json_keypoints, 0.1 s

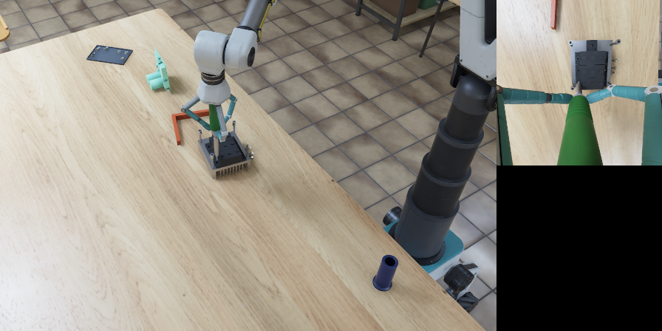R 587 -363 151, -2 -2 -100, -74 67 0, 21, tips 0 -17 165, 15 9 166, -14 9 165. Base. Camera 1102 575 1141, -38 -58 -72, -84 54 1
{"arm": {"points": [589.0, -361.0, 271.1, 602.1, -377.3, 151.1, 571.3, -349.5, 151.2], "thumb": [0.0, -17.2, 165.5], "index": [14.8, 9.2, 165.6], "middle": [-14.2, 8.9, 165.4]}, "base": [0.0, 0.0, 0.000]}

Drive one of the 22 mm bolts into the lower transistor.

{"arm": {"points": [589.5, -360.7, 267.5, 597.7, -372.1, 147.6, 577.6, -354.0, 147.6], "thumb": [0.0, -1.2, 156.5], "index": [-7.2, -5.9, 148.6], "middle": [2.0, -1.0, 155.4]}, "base": [0.0, -0.1, 0.000]}
